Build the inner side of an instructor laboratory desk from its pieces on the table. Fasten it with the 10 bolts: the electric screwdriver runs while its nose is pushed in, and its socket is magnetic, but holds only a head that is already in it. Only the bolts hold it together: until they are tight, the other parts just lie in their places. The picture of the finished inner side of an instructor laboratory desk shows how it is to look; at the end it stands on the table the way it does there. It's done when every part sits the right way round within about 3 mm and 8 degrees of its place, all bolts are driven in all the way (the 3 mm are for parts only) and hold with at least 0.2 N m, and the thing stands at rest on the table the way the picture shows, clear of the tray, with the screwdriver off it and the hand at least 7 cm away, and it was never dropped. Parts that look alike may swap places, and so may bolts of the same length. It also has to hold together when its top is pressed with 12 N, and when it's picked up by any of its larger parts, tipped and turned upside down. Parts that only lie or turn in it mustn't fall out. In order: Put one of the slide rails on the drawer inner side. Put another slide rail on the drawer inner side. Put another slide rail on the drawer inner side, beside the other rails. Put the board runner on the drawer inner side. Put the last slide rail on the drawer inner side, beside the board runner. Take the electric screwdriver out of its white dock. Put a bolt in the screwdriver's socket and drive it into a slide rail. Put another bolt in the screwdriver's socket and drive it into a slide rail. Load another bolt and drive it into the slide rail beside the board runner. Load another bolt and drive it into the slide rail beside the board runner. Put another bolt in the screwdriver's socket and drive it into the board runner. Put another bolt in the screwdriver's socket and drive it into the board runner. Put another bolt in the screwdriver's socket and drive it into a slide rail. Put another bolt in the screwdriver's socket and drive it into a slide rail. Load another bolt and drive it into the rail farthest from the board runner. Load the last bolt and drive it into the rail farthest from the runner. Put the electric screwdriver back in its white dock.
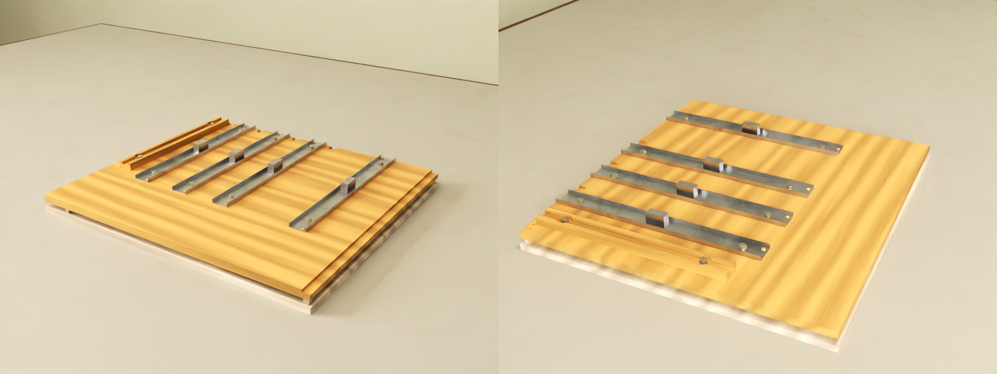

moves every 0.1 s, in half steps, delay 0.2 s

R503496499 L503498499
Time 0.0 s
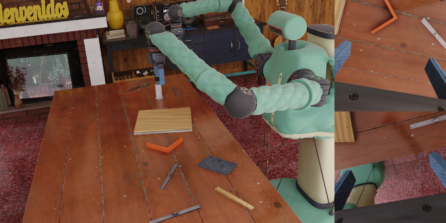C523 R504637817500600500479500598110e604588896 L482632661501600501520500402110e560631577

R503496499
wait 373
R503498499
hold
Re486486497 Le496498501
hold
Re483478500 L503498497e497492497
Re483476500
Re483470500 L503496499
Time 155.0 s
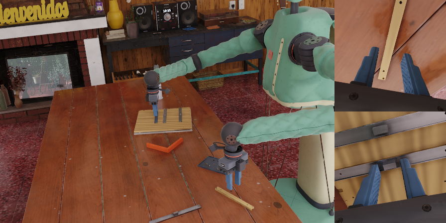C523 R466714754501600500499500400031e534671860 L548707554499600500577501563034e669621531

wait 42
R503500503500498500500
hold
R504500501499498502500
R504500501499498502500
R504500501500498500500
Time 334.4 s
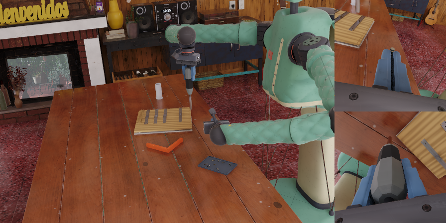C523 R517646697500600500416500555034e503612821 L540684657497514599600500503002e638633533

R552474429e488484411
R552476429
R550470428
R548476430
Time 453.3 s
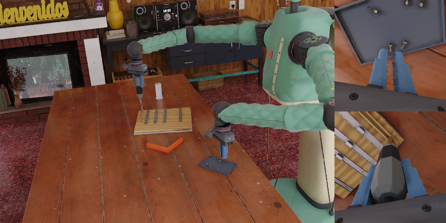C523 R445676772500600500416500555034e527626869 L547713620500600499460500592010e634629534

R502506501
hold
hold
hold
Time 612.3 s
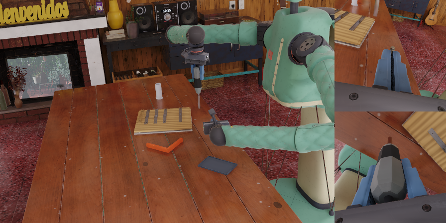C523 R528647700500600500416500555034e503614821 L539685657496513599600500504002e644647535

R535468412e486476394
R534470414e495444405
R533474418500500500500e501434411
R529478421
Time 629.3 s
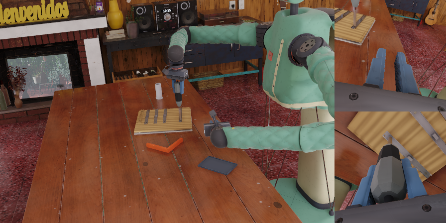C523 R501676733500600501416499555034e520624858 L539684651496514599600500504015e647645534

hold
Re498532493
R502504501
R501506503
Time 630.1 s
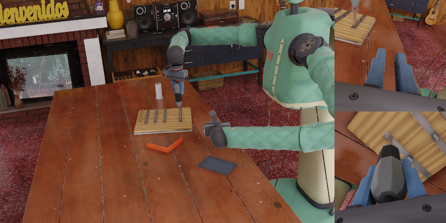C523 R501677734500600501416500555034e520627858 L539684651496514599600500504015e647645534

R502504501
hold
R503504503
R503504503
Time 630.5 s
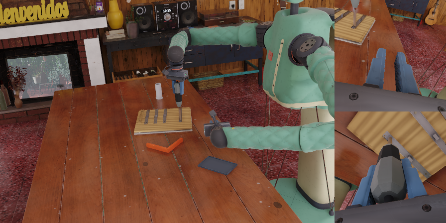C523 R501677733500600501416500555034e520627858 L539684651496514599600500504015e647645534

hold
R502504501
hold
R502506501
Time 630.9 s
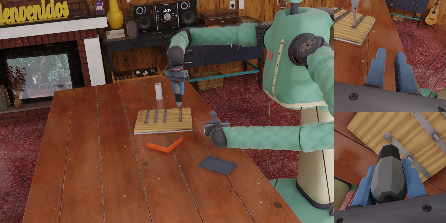C523 R501677734500600501416500555034e520627858 L539684651496514599600500504015e647645534

hold
hold
hold
hold
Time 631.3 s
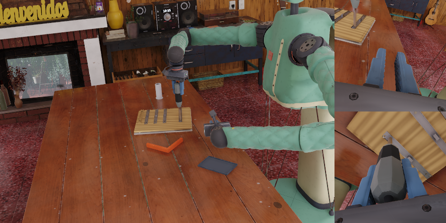C523 R501677733500600501416499555034e520627858 L539684651496514599600500504015e647645534

hold
hold
R503506503
hold
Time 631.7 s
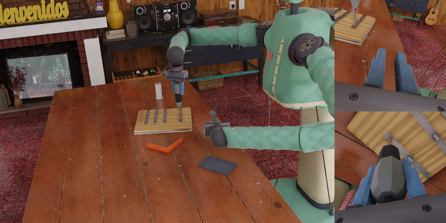C523 R501677733500600501416499555034e520628858 L539684651496514599600500504015e647645534

hold
R502504501
hold
hold
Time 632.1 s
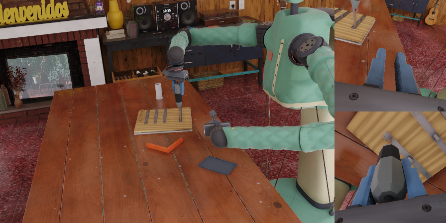C523 R501678734500600501416500555034e520628858 L539684651496514599600500504015e647645534

R501506503
hold
hold
hold
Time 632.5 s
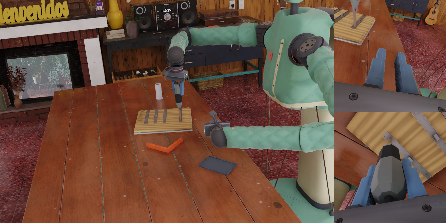C523 R501678733500600501416500555034e520628858 L539684651496514599600500504015e647645534

hold
hold
hold
hold
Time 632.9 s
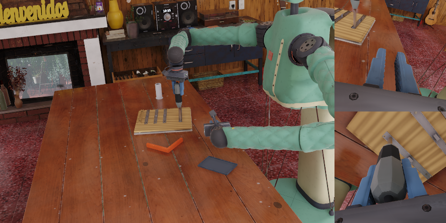C523 R501678733500600501416500555034e520628858 L539684651496514599600500504015e647645534

R504506501
hold
hold
hold
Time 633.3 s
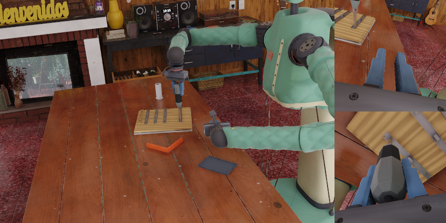C523 R501678733500600501416499555034e520628858 L539684651496514599600500504015e647645534

hold
hold
hold
hold
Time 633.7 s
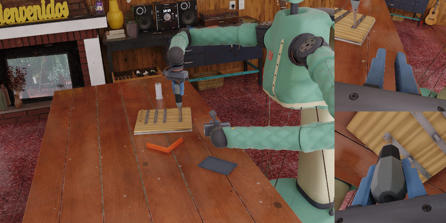C523 R501678733500600501416500554034e520628858 L539684651496514599600500504015e647645534

hold
R501506503
hold
hold
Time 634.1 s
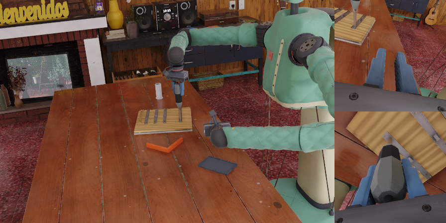C523 R501678733500600501416499555034e520628858 L539684651496514599600500504015e647645534

hold
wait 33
R504500501
R504492501
R503480503
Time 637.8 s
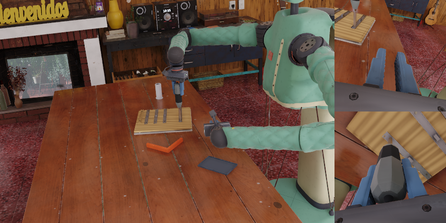C523 R501678733500600501416500555034e520628858 L539684651496514599600500504015e647645534

R503470503
R504462501
R501462503
R499470508
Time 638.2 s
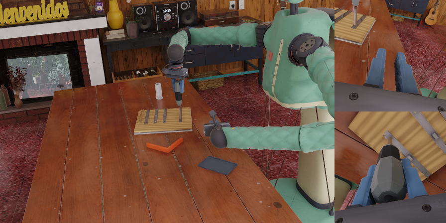C523 R501674734500600500416500555034e520627858 L539684651496514599600500504015e647645534

R496474518
R489478537e514488522
R485478556
R480474576
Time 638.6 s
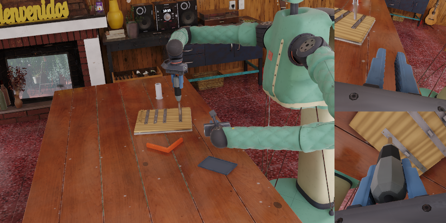C523 R501668736500600500416500555034e521624859 L539684651496514599600500504015e647645534

R476472589
R474476595e551488562
R472476594
R470474598
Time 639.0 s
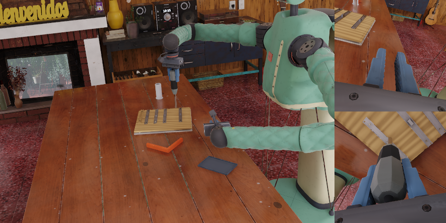C523 R496664752500600500416500555034e529622872 L539684651496514599600500504015e647645534

R470474600
R472476600e553490548
R472474600
R470474598
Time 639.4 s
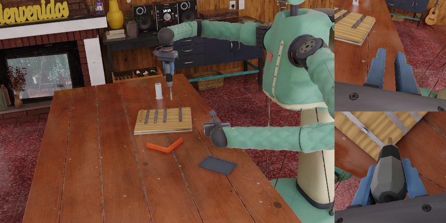C523 R489659773500600500416500555034e542620885 L539684651496514599600500504015e647646534

R472476594
R470474593
R470474598
R473474596
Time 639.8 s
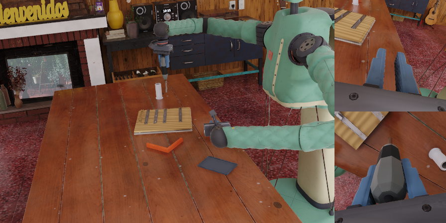C523 R482655794500600500416500555034e554618895 L539684651496514599600500504015e647645534

R474472595
R474474595e531492519
R474476593 Le491510501
R475478591e521496512
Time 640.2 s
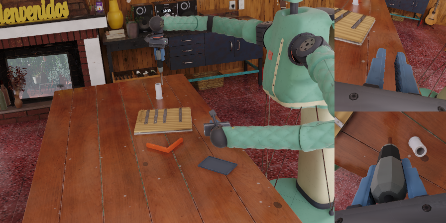C523 R476650816500600500416500555034e564617902 L539684651496514599600500504015e647644534

R477484579
R480490563499500502500
R487510542
R495516521
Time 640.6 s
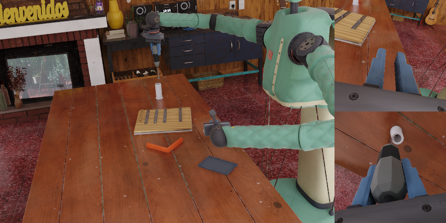C523 R470647834500600500416500555034e571616905 L539684651496514599600500504015e647644534

R501518504
R503514499
R503506497
hold
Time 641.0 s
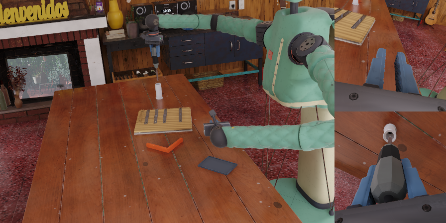C523 R468652839500600500416500555034e574617907 L539684651496514599600500504015e647644534

hold
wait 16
R503496499
R503500499
R503504499
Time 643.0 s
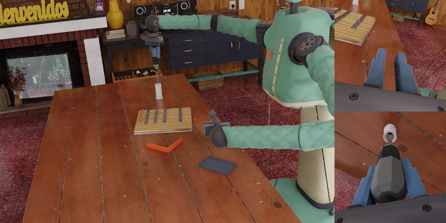C523 R468653839500600499416500555034e574617907 L539684651496514599600500504015e647644534

R503510497
R503516497
R503522499
R503524499
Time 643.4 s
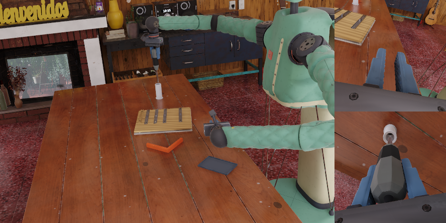C523 R468655839500600499416500555034e574617907 L539684651496514599600500504015e647644534

R503526499
R503528499
R503530499
R503534499
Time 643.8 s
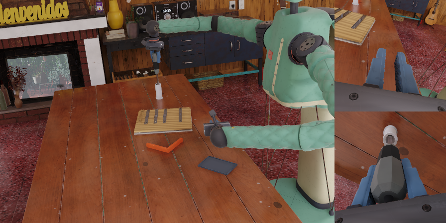C523 R468661838500600500416500555034e574619907 L539684651496514599600500504015e647644534

R503540499
R503542499
R503536499
R503528499
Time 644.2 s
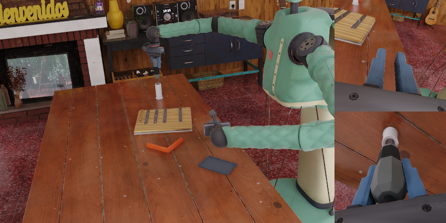C523 R468670838500600499416500555034e575620907 L539684651496514599600500504015e647644534

R503518499
R503512499
R503508499
R503504499
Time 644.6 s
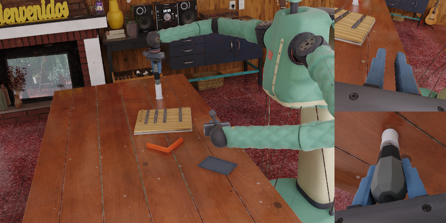C523 R468678838500600499416500555034e575622907 L539684651496514599600500504015e647644534

R503500499
R503498499
hold
R501496498
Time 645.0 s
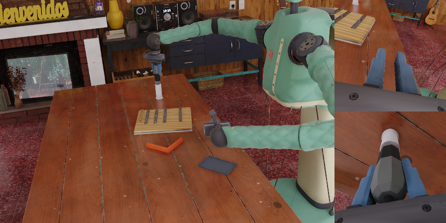C523 R468681839500600500416500555034e575622907 L539684651496514599600500504015e647644534

hold
hold
hold
hold
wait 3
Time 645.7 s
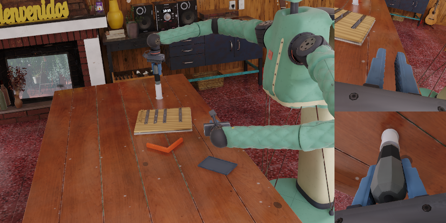C523 R468681839500600500416500555034e575622907 L539684651496514599600500504015e647644534

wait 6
R501500498499500502528
hold
hold
R503496499
hold
hold
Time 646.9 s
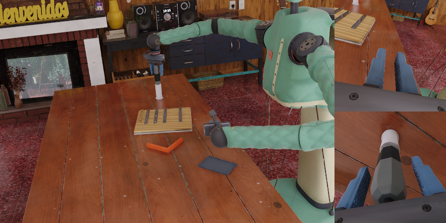C523 R468681838500600500416500555062e575622907 L539684651496514599600500504015e647644534

hold
R503494499
R503484499
R503470499
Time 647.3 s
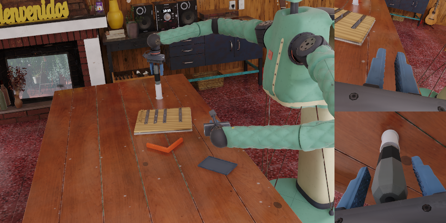C523 R468681838500600499416500555062e575622907 L539684651496514599600500504015e647644534

R503454499
R503438499e487488494
R503430499 Le491506501
R503430499e484488492
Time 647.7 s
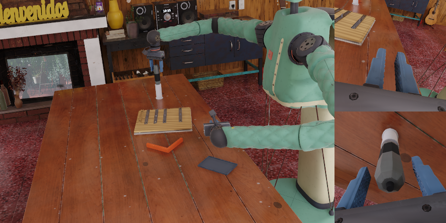C523 R468674838500600499416500555062e575621907 L539684651496514599600500504015e647644534

R503432499 Le493512502
R501428498e482482492
R503448499
R503456499
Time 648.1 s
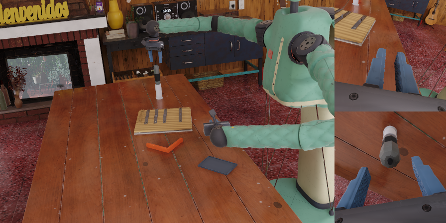C523 R468659838499600499416500555062e574619907 L539684651496514599600500504015e647643534

R504480499
hold
hold
hold
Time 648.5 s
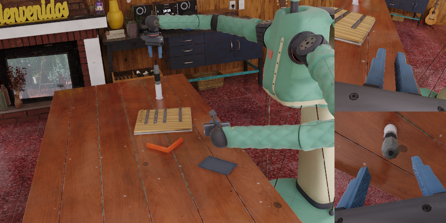C523 R468652838500600499416500555062e574617907 L539684651496514599600500504015e647643534

R503496499
hold
hold
hold
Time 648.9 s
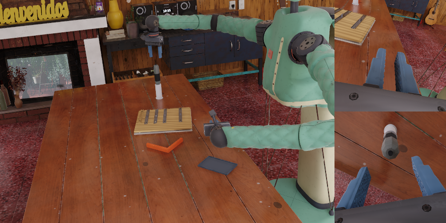C523 R468652838500600499416500555062e574617907 L539684651496514599600500504015e647643534

hold
hold
hold
hold
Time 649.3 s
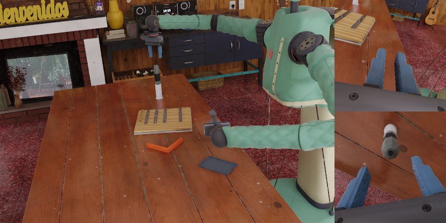C523 R468652838500600499416500555062e574617907 L539684651496514599600500504015e647643534

done
